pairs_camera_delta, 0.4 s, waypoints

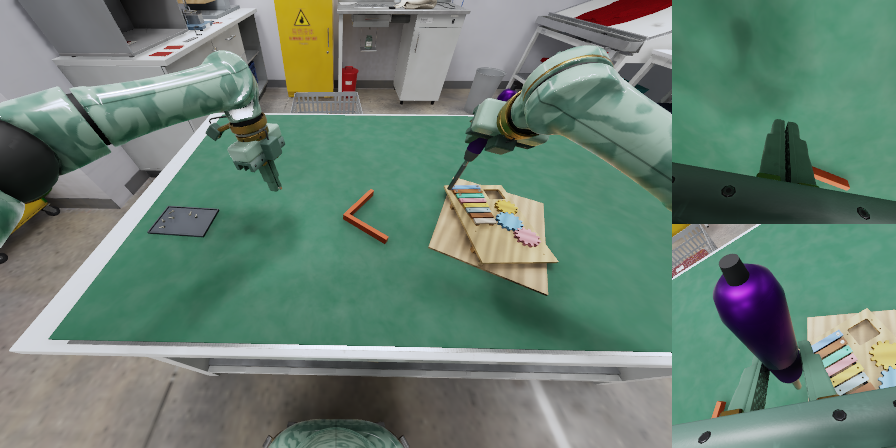R 307 -179 477, 14 -11 98, 95 30 -10, 31. L -145 -93 526, 15 68 71, 41 -70 58, 2. Base. Head 0 50. Camera 456, 0 -65 -76

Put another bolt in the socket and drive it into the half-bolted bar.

R: position x=-111 y=+32 z=-25 rotation rx=-4.7 ry=-7.5 rz=+25.5 grip=-30 | L: position x=+0 y=+0 z=+0 grip=-2 | base forward=+0 left=+0 turn_left=+0.0
